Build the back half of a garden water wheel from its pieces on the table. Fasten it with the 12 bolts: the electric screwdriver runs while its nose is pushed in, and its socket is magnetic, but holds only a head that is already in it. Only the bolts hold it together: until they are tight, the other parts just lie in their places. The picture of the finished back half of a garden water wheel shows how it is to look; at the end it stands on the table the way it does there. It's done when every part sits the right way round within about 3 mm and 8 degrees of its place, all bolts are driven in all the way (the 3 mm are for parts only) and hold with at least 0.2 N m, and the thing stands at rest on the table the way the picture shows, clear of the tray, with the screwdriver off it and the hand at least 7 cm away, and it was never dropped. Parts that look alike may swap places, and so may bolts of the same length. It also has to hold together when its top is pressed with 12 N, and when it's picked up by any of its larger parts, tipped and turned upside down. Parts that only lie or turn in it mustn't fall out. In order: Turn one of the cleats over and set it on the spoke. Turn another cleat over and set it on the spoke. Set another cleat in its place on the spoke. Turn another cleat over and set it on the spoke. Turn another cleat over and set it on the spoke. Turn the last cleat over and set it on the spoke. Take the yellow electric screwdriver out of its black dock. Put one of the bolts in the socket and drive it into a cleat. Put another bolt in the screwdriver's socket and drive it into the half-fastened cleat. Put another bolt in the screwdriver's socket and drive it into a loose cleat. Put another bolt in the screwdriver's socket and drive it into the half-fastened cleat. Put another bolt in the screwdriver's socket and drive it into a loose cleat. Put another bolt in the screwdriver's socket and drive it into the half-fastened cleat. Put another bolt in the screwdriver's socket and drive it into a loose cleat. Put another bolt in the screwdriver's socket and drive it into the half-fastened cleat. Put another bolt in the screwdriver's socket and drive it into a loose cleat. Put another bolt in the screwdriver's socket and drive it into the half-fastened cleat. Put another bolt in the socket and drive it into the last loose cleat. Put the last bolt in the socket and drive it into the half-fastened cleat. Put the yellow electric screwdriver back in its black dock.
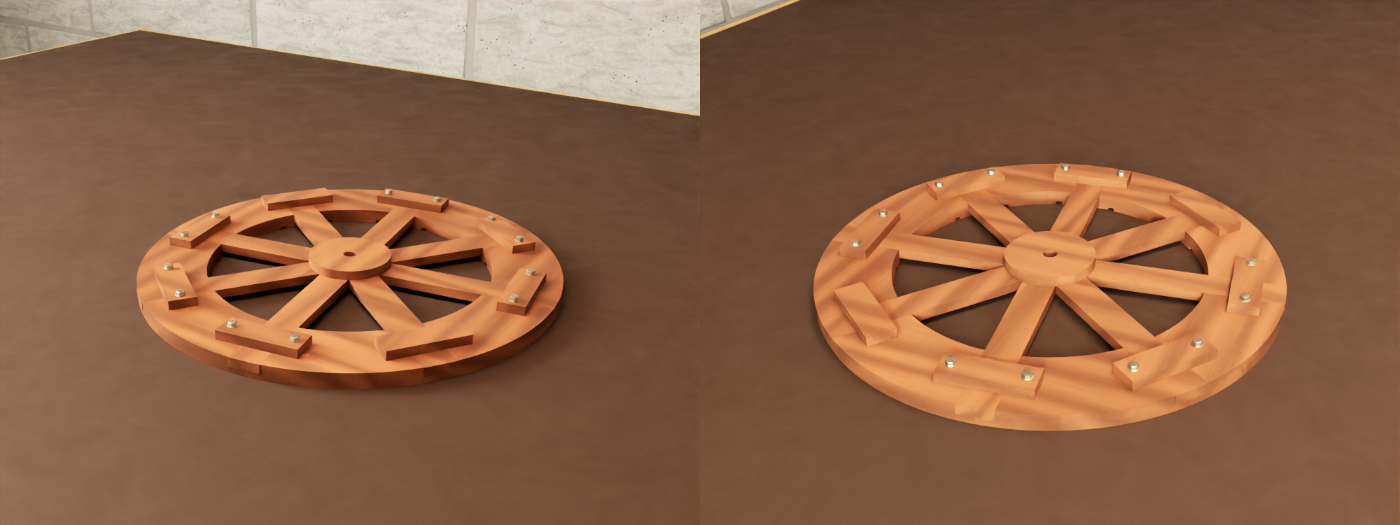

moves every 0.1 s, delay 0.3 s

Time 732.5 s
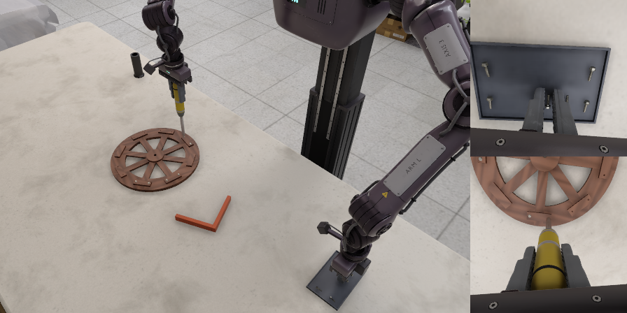C545 R451696523500600501427500569029e455597590 L570743384500600500571500571009e613614403

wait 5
R501499503499500500500
R501497505497500500500
R501497505497500500500
R502498504498500501500
hold
R501499499501500500500
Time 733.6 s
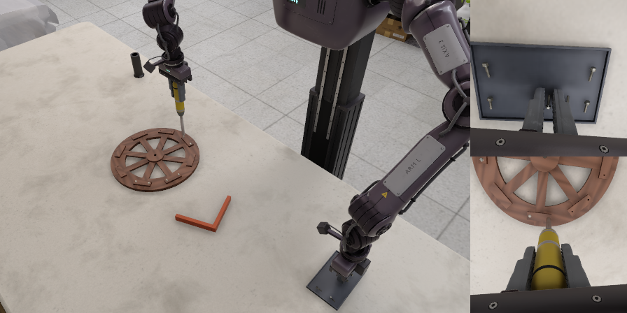C545 R451696524500600498427502569029e456595593 L570743384500600500571500571009e613614403

R501499498
R501500497502500500500
R501501498
R501502498501500499500
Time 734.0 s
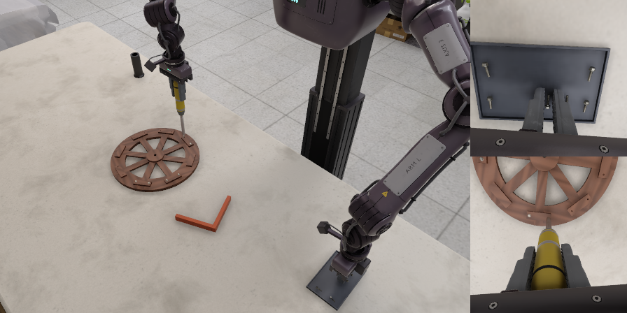C545 R452696524500600498427501569029e456595592 L570743384500600500570500571009e613614403

R501503500501500499500
hold
hold
R501498501
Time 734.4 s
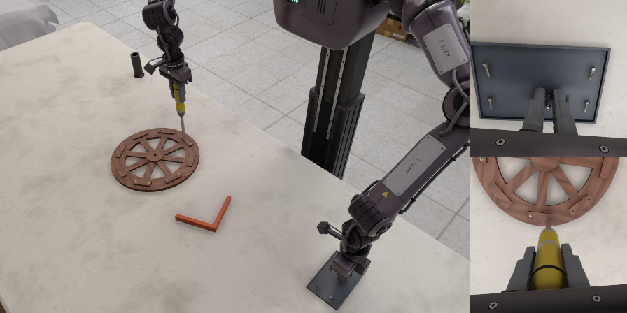C545 R452697523500600501427500569029e455597590 L570743384500600500571500571009e613614403

hold
hold
hold
hold
hold
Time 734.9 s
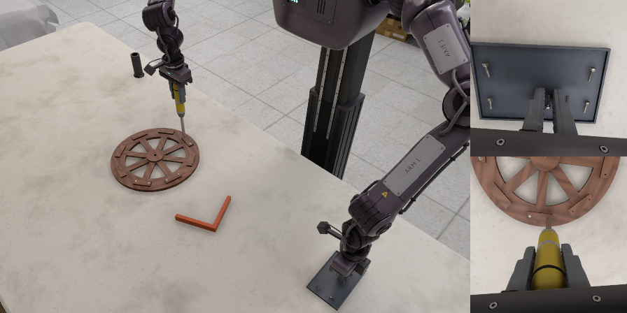C545 R451697523501600501427500569029e455597590 L570743384500600500571500571009e613614403

hold
L501500501500500500491
R501500501
R501503501
R502504500
R501504500
R501505501
R501505501
R501505502
